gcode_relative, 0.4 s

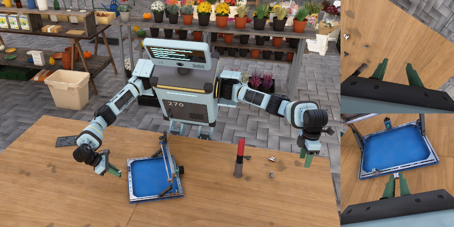R 611 -216 68, -30 64 -70, 91 42 -1, 13. L 549 628 281, 0 0 -100, 97 26 0, 50. Base. Camera 1738 403 1190, -81 -24 -53, -28 96 -2

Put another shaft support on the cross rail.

T1 G91 G1 X0.0 Y0.0 Z0.0 A0.0 B0.0 C0.0 S0.3
M100 (base) 28.4 47.7 0.1
